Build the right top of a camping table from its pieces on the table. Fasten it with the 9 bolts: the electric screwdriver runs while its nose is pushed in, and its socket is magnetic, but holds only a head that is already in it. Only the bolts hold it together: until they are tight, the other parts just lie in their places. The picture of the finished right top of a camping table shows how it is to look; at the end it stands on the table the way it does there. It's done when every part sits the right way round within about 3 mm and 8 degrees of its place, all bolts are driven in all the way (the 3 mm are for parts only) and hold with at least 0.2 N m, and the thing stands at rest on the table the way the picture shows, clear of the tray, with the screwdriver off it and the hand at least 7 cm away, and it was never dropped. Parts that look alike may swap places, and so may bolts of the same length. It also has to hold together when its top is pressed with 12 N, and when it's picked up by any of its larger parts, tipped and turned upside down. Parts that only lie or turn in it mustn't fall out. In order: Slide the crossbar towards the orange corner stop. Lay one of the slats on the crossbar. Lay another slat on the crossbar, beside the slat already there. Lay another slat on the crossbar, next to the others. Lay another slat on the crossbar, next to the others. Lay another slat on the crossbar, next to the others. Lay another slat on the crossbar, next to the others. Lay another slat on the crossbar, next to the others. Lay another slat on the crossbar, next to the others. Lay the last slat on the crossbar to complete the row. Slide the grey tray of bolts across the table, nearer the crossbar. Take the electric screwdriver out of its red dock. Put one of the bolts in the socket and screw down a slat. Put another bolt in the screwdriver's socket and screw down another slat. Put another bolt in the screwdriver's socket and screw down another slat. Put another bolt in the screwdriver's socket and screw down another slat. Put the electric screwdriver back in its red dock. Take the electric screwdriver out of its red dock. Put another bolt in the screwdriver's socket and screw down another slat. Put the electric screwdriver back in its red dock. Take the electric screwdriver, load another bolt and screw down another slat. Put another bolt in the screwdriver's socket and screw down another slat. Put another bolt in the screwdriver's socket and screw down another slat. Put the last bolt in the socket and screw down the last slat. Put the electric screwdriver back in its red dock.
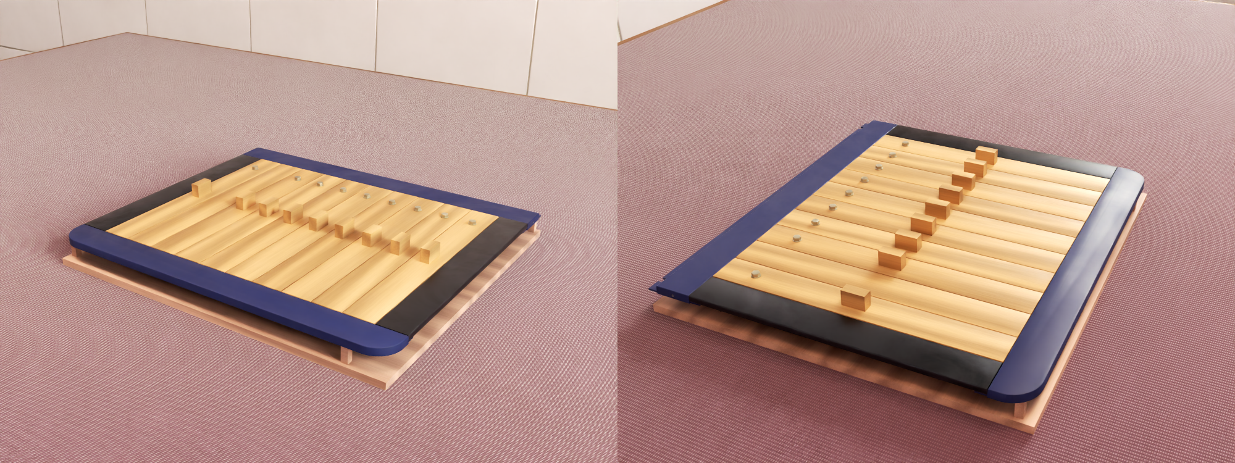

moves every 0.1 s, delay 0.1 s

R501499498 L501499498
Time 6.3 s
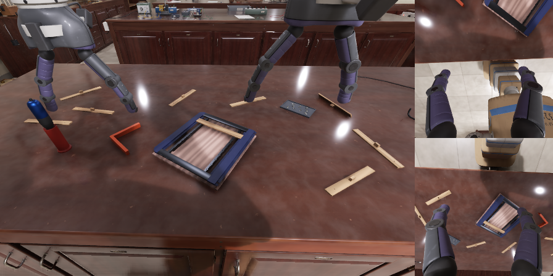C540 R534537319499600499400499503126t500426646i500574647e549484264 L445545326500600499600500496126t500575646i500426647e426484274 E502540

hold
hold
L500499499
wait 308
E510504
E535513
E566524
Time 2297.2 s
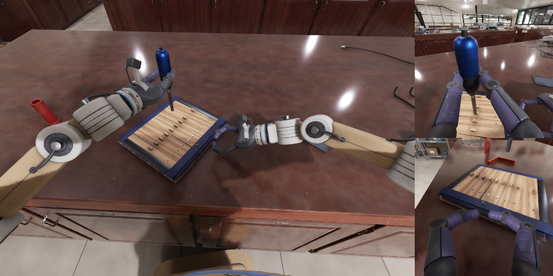C550 R505624349411540520522499598014t500485630i500515631e602580294 L474575367550512586586496450017t500491650i500457657e400589272 E492550

Lt502449455i498569482
Lt502449453i498569482
Lt502449455i498569482
Lt502449453i498569482
Lt502449455i498569482
Lt502449453i498569482
Lt502449454i498569482
Lt502449453i498569482
Lt502449455i498569482
Lt502449453i498569482
Lt502449455i498569482
Lt502449453i498569482
Lt502449455i498569482
Lt502449453i498569482
Lt502449455i498569482
Lt502449453i498569482
Lt502449455i498569482
Lt502449453i498569482
Lt502449455i498569482
Lt502449453i498569482
Lt502449454i498569482
Lt502449453i498569482
Lt502449455i498569482
Lt502449453i498569482
Lt502449455i498569482
Lt502449453i498569482
Lt502449455i498569482
Lt502449453i498569482
Lt502449455i498569482
Lt502449453i498569482
Lt502449455i498569482
Lt502449453i498569482
Lt502449455i498569482
Lt502449453i498569482
Lt502449454i498569482
Lt502449453i498569482
Lt502449455i498569482
Lt502449453i498569482
Lt502449455i498569482
Lt502449453i498569482
Lt502449455i498569482
Lt502449453i498569482
Lt502449455i498569482
Lt502449453i498569482
Lt502449455i498569482
Lt502449453i498569482
Lt502449455i498569482
Lt502449453i498569482
Lt502449454i498569482
Lt502449453i498569482
Lt502449455i498569482
Lt502449453i498569482
Lt502449455i498569482
Lt502449453i498569482
Lt502449455i498569482
Lt502449453i498569482
Lt502449455i498569482
Lt502449453i498569482
Lt502449455i498569482
Lt502449453i498569482
Lt502449455i498569482
Lt502449453i498569482
Lt502449455i498569482
Lt502449453i498569482
Lt502449454i498569482
Lt502449453i498569482
Lt502449455i498569482
Lt502449453i498569482
Lt502449455i498569482
Lt502449453i498569482
Lt502449455i498569482
Lt502449453i498569482
Lt502449455i498569482
Lt502449453i498569482
Lt502449455i498569482
Lt502449453i498569482
Lt502449455i498569482
Lt502449453i498569482
Lt502449455i498569482
Lt502449453i498569482
Lt502449455i498569482
Lt502449453i498569482
Lt502449454i498569482
Lt502449453i498569482
Lt502449455i498569482
Lt502449453i498569482
Lt502449455i498569482
Lt502449453i498569482
Lt502449455i498569482
Lt502449453i498569482
Lt502449455i498569482
Lt502449453i498569482
Lt502449455i498569482
Lt502449453i498569482
Lt502449455i498569482
Lt502449453i498569482
Lt502449455i498569482
Lt502449453i498569482
Lt502449455i498569482
Lt502449453i498569482
Lt502449455i498569482
Lt502449453i498569482
Lt502449455i498569482
Lt502449453i498569482
Lt502449454i498569482
Lt502449453i498569482
Lt502449455i498569482
Lt502449453i498569482
Lt502449455i498569482
Lt502449453i498569482
Lt502449455i498569482
Lt502449453i498569482
Lt502449455i498569482
Lt502449453i498569482
Lt502449455i498569482
Lt502449453i498569482
Lt502449455i498569482
Lt502449453i498569482
Lt502449455i498569482
Lt502449453i498569482
Lt502449455i498569482
Lt502449453i498569482
Lt502449455i498569482
Lt502449453i498569482
Lt502449455i498569482
Lt502449453i498569482
Lt502449455i498569482
Lt502449453i498569482 B500502500
Lt502449455i498569482 B502512500
Lt502449453i498569482 B505527500
Lt502449454i498569482 B507541500
Lt502449453i498569482 B509550500
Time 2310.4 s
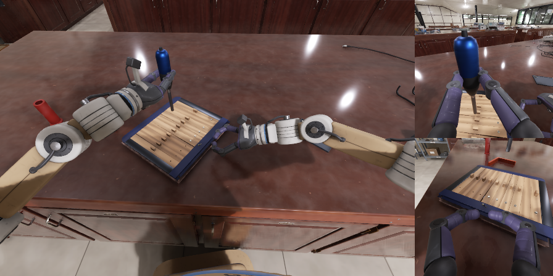C550 R503624349410540520521499598014t500485630i500515631e598580295 L473575367550512586586496450017t500491650i500457657e396589272 E492550

Lt502449454i498569482 B510557500
Lt502449453i498569482 B509556500
Lt502449455i498569482 B508551500
Lt502449453i498569482 B507541500
Lt502449455i498569482 B505527500
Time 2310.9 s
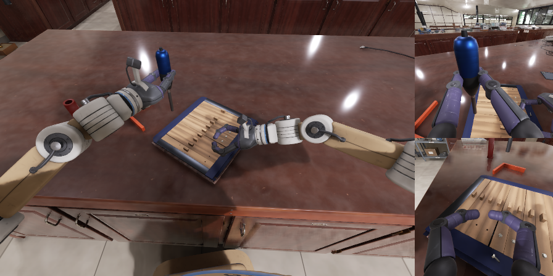C550 R505624349411540520522499598014t500485630i500515631e603580294 L474575367550512586586496450017t500491650i500457657e401589272 E492550

Lt502449453i498569482
Lt502449455i498569482
Lt502449453i498569482
Lt502449455i498569482
Lt502449453i498569482
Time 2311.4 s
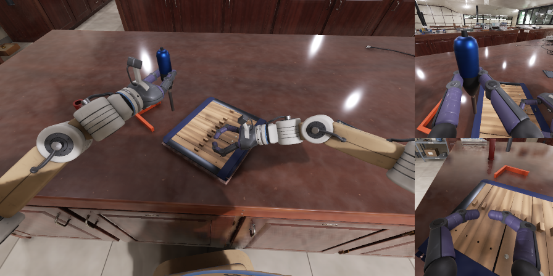C550 R505624349410540520522499598014t500485630i500515631e602580294 L474575367550512586586496450017t500491650i500457657e400589272 E492550

Lt502449455i498569482
Lt502449453i498569482
Lt502449455i498569482
Lt502449453i498569482
Lt502449455i498569482
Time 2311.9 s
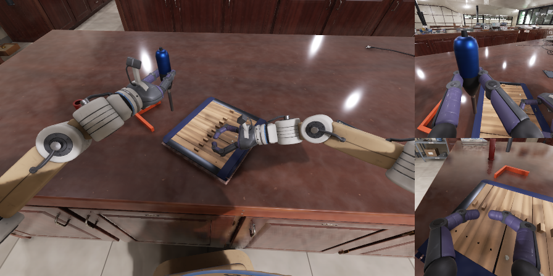C550 R505624349410540520522499598014t500485630i500515631e602580294 L474575367550512586586496450017t500491650i500457657e400589272 E492550

Lt502449453i498569482
Lt502449455i498569482
Lt502449453i498569482
Lt502449455i498569482
Lt502449453i498569482
Lt502449455i498569482
Lt502449453i498569482
Lt502449455i498569482
Lt502449453i498569482
Lt502449455i498569482
L498498499t502449453i498569482
L495498500500499500500t502449455i498569482
L490498501500497500500t502449453i498569482
L483498502500495500500t502449455i498569482
L476497503500494500500t502449453i498569482
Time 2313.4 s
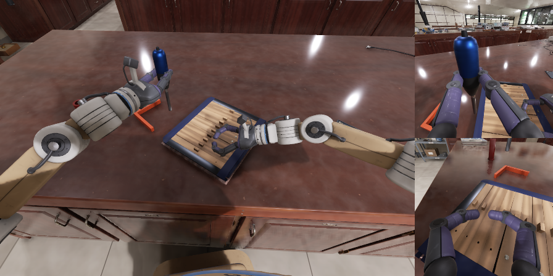C550 R505624349411540520522499598014t500485630i500515631e602580294 L470575368547512587588496453017t500491650i500457657e399589271 E492550

L468497505500492501500t502449455i498569482
L463497507500490501500t502449453i498569482
L463497507501490500500t502449455i498569482e490497495
L463497507501490500500t502449453i498569482
L461497507500489500500t502449455i498569482
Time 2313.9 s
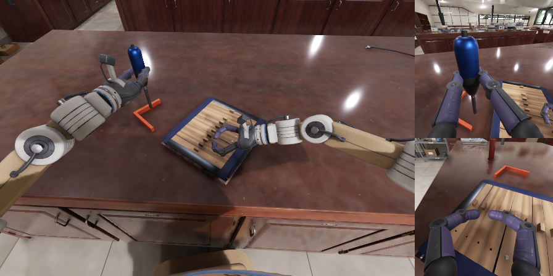C550 R505624349411540520522499598014t500485630i500515631e602580294 L454575372534512593594496466017t500491650i500457657e395589268 E492550

L460497508500489500500t502449453i498569482
L460497508500489500500t502449455i498569482
L458497508500489501500t502449453i498569482e491496498
L459497507500489501500t502449455i498569482
L458497508500489500500t502449453i498569482
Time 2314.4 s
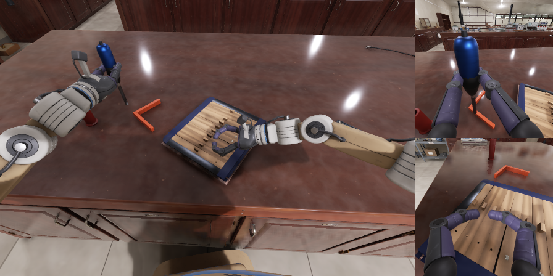C550 R505624349411540520522499598014t500485630i500515631e602580294 L430574377513512598599496487017t500491650i500457657e389587265 E492550

L460497508500489500500t502449455i498569482e496495500
L459497509500488500500t502449453i498569482
L460496508500488500500t502449455i498569482
L461497507500489501500t502449453i498569482e498495503
L463497507500490501500t502449455i498569482
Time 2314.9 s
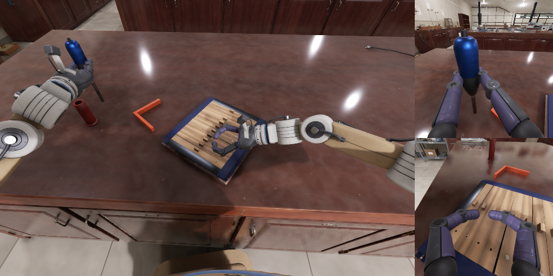C550 R505624349411540520522499598014t500485630i500515631e602580294 L409574382494513599600496507017t500491650i500457657e387585265 E492550

L463496508500490500500t502449453i498569482
L463496508500489500500t502449455i498569482
L465497507500490501500t502449453i498569482e501493508
L470497506500491501500t502449455i498569482
L476497504500493500500t502449453i498569482
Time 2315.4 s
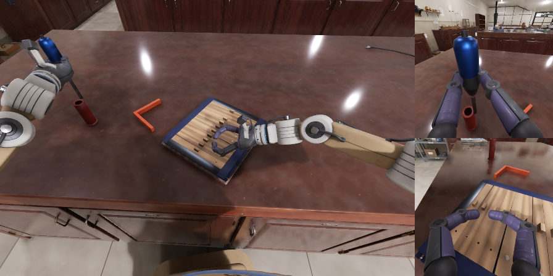C550 R505624349411540520522499598014t500485630i500515631e602580294 L392573386478513597597496523017t500491650i500457657e387583267 E492550

L484498502500495500500t502449455i498569482
L491497501500497500500t502449453i498569482
L496497500t502449455i498569482
Lt502449453i498569482
Lt502449455i498569482
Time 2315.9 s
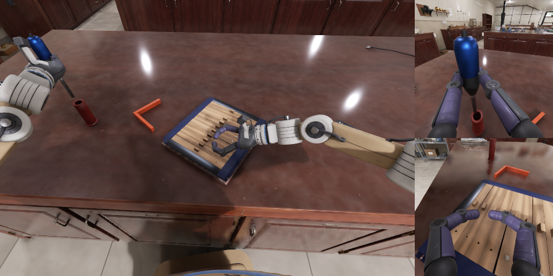C550 R505624349411540520522499598014t500485630i500515631e602580294 L385573388472513595596496529017t500491650i500457657e387582269 E492550

Lt502449453i498569482
Lt502449455i498569482
Lt502449453i498569482
Lt502449455i498569482
Lt502449453i498569482
Lt502449455i498569482
Lt502449453i498569482
Lt502449455i498569482
Lt502449453i498569482
Lt502449455i498569482
Lt502449453i498569482
L501499499t502449455i498569482
L502501499t502449453i498569482
L503505499t502449455i498569482
L503509499t502449453i498569482
L502513499t502449455i498569482e503502501
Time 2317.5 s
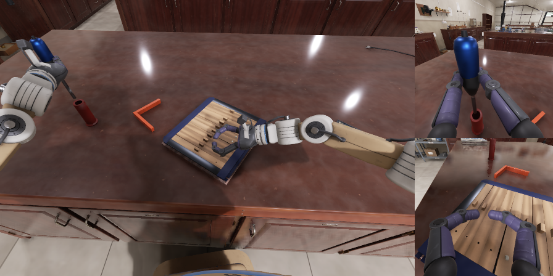C550 R505624349411540520522499598014t500485630i500515631e602580294 L386576388472513595596496529017t500491650i500457657e388583268 E492550

L501516498t502449453i498569482
L501520498t502449455i498569482
L501528498t502449453i498569482
L501530499t502449455i498569482
L501532498t502449453i498569482e509508501
